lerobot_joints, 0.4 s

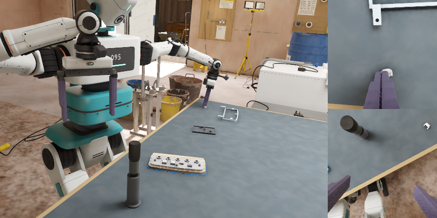R joints 110 62 -79 124 -66 107 -92, 331 -251 264, 0 0 -100, -36 -93 0, 128. L joints 81 107 -107 56 -76 78 -23, 93 768 23, -12 -7 -99, 52 -85 0, 1. Torso joints 303. Base. Camera 1008 -716 566, -61 72 -33, 75 66 6
{"right_j1.pos": 109.7, "right_j2.pos": 61.9, "right_j3.pos": -79.4, "right_j4.pos": 124.3, "right_j5.pos": -65.7, "right_j6.pos": 107.1, "right_j7.pos": -92.1, "right_grip.pos": 100, "left_j1.pos": 81.1, "left_j2.pos": 107.4, "left_j3.pos": -107.1, "left_j4.pos": 55.9, "left_j5.pos": -75.9, "left_j6.pos": 77.9, "left_j7.pos": -22.7, "left_grip.pos": 1, "t1.pos": 303.4, "forward.pos": 0.0, "left.pos": 0.0, "turn_left.pos": 0.0}

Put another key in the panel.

{"right_j1.pos": 109.7, "right_j2.pos": 61.9, "right_j3.pos": -79.4, "right_j4.pos": 124.3, "right_j5.pos": -65.7, "right_j6.pos": 107.1, "right_j7.pos": -92.1, "right_grip.pos": 100, "left_j1.pos": 77.1, "left_j2.pos": 112.2, "left_j3.pos": -94.2, "left_j4.pos": 65.9, "left_j5.pos": -81.3, "left_j6.pos": 84.7, "left_j7.pos": -18.4, "left_grip.pos": 0, "t1.pos": 303.3, "forward.pos": 0.0, "left.pos": 0.0, "turn_left.pos": 0.0}
